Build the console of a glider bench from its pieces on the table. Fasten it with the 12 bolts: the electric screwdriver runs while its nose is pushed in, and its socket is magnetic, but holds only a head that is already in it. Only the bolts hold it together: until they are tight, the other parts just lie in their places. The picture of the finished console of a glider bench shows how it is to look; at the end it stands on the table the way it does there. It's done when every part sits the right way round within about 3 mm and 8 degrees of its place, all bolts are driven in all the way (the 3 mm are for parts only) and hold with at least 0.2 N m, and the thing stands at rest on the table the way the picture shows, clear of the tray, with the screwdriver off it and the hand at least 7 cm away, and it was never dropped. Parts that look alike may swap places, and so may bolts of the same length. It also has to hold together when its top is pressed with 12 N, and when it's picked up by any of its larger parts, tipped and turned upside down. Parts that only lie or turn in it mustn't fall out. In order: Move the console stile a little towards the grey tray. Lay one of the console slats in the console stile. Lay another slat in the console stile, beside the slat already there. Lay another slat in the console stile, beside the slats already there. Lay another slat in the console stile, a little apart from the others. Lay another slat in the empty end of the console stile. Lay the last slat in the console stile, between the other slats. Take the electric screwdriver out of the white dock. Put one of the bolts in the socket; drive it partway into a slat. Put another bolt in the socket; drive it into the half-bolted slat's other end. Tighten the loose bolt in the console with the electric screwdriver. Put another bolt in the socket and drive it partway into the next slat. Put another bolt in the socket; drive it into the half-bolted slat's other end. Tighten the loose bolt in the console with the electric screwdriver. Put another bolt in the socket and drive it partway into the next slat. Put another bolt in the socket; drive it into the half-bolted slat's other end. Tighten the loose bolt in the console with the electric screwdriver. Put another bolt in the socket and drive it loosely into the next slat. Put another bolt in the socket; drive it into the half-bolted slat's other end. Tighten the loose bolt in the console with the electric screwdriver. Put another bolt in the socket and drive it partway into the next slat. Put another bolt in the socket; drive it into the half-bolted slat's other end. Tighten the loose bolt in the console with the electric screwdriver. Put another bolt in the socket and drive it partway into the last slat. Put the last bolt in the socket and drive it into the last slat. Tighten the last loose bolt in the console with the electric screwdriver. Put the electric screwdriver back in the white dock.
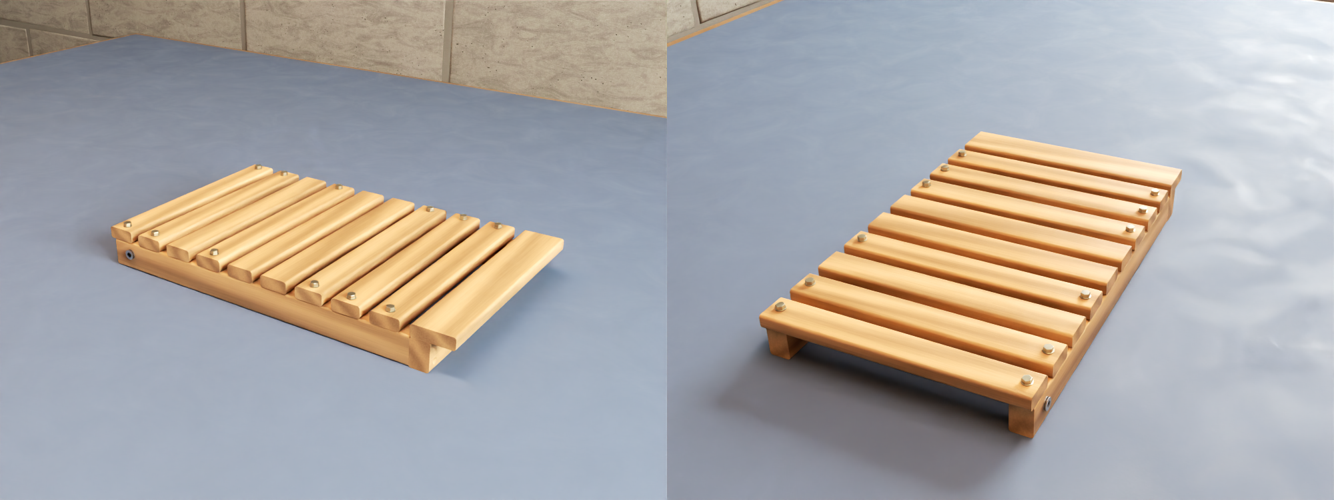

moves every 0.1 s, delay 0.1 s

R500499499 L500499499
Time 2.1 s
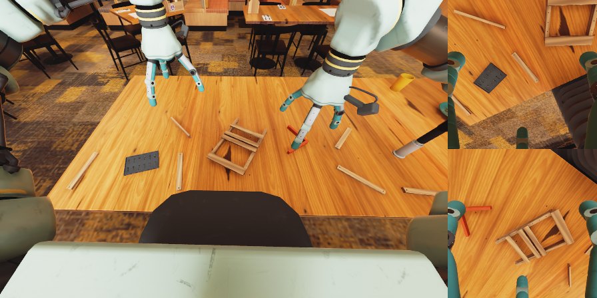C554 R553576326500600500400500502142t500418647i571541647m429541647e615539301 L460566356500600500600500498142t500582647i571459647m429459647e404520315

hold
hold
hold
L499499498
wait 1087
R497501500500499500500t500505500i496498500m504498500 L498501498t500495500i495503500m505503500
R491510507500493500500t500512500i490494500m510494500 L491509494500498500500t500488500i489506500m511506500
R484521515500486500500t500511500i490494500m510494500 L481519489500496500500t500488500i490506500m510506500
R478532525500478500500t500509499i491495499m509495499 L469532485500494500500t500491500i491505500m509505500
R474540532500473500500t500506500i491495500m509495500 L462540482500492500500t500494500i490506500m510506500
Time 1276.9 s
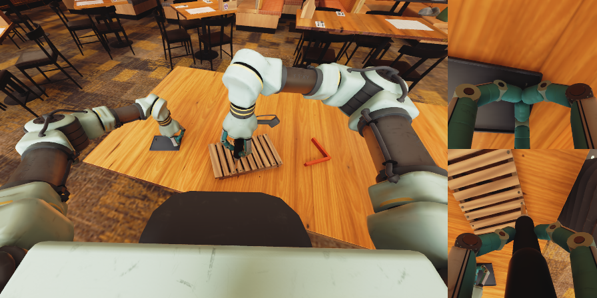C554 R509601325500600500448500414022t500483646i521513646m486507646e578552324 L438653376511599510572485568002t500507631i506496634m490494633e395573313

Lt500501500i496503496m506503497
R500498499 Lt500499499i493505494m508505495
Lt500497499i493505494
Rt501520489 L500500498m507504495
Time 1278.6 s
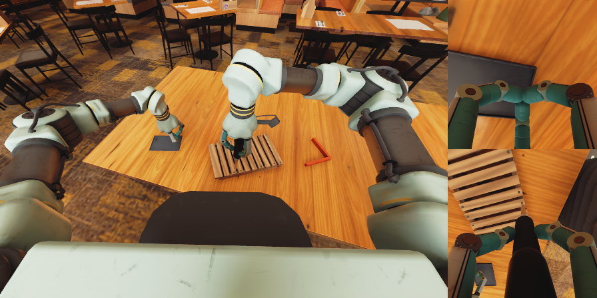C555 R509601325500600500448500414022t500483646i521513646m486508646e578552324 L438646375510599510572486568000t500508631i506497633m492495632e393569313

Rt501520489
Rt501520489 Lt500497497
Rt501520489
Rt501520489
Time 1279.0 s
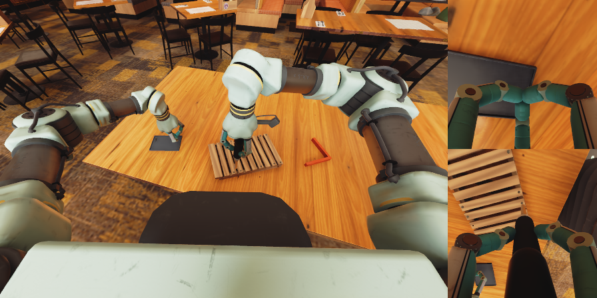C555 R509601325500600500448500414022t500483646i521513646m486508646e578552324 L438646375510599510572486568000t500508631i506497633m492495633e393569313

Rt501520489
Rt501520489 Li494504495
Rt501520489 Lt500496498
Rt501520489
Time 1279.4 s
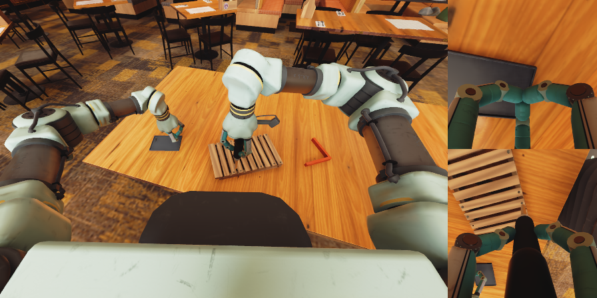C555 R509601325500600500448500414022t500483646i521513646m486508646e578552324 L438646375510599510572486568000t500508630i505497633m492496632e393569313

Rt501520489 L501499495500494500500
Rt501520489 L503499487499480500500
Rt501520489 L505499479497466499500
Rt501520489 L507499475496457499500m505503496
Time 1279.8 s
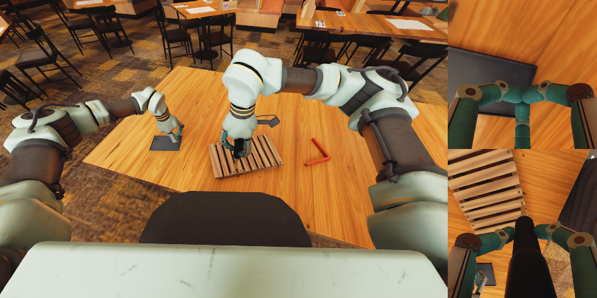C555 R509601325500600500448500414022t500483646i521513646m486508646e578552324 L439646372509599510559487580000t500508631i505497633m492495633e392570312

Rt501520489 L508500474496453499500
Rt501520489 L508500474496452499500
Rt501520489 L508500474496451499500
Rt501520489 L507499474496451499500
